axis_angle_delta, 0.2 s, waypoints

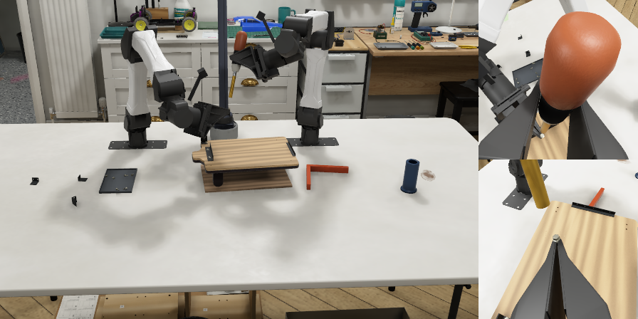R 289 0 213, -34 85 -39, 87 45 22, 2. L 222 30 355, -19 -90 -40, -83 37 -43, 29. Camera 1876 -40 835, -90 5 -44, 5 100 0

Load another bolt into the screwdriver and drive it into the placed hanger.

right rotation: -0.48 0.40 -0.78 0.1; gripper: 0.0
left position: 0.5 -0.2 -0.6; rotation: 0.65 0.75 -0.13 0.9; gripper: 1.9
